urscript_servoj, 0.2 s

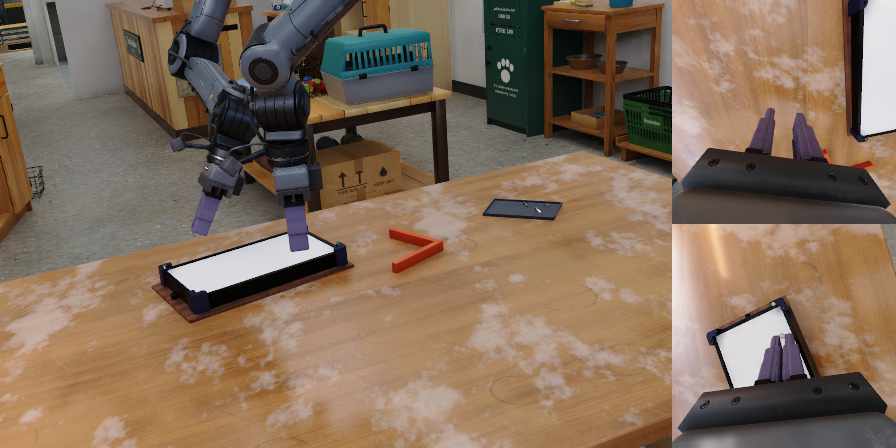R joints 26 16 -86 94 17 -81 -93, 374 18 102, 48 -7 -87, -29 -95 -8, 6. L joints 79 59 -122 111 -53 -19 -72, 347 324 153, 0 0 -100, -49 -87 0, 28. Torso joints 578. Base. Camera 910 1292 583, -51 -78 -35, -81 58 -10
servoj([0.4468, 0.2746, -1.5085, 1.6346, 0.2978, -1.4185, -1.6304]) # right
rq_move(239) # right
servoj([1.3858, 1.0288, -2.1265, 1.9389, -0.9178, -0.3312, -1.2595]) # left
rq_move(180) # left
set_torso([0.578])
set_base([0.000, 0.000, 0.0000])

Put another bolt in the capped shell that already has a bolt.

servoj([0.5272, 0.2434, -1.5705, 1.5166, 0.3105, -1.3905, -1.6332]) # right
rq_move(245) # right
servoj([1.3846, 1.0295, -2.1271, 1.9395, -0.9170, -0.3309, -1.2599]) # left
